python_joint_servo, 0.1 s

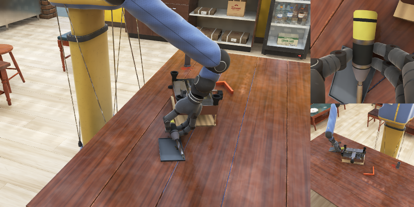R joints 70 53 -108 77 -76 7 78, 586 -543 48, -43 2 -90, 73 60 -33, 31, tips 0 -27 177, 15 27 178, -15 26 178. Torso joints 924. Base. Camera 874 -1565 757, -30 82 -48, 94 35 1
arm.servo_j([1.216, 0.927, -1.885, 1.343, -1.332, 0.118, 1.353])
arm.gripper.move(0.031)
arm.move_thumb(0.000, -0.027, 0.177)
arm.move_index(0.015, 0.027, 0.178)
arm.move_middle(-0.015, 0.026, 0.178)
torso.move(0.924)
base.move(0.000, 0.000, 0.000)

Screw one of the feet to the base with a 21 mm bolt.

arm.servo_j([1.223, 0.948, -1.899, 1.371, -1.286, 0.116, 1.364])
arm.gripper.move(0.016)
arm.move_thumb(0.000, -0.006, 0.169)
arm.move_index(0.015, 0.009, 0.172)
arm.move_middle(-0.015, 0.009, 0.173)
torso.move(0.926)
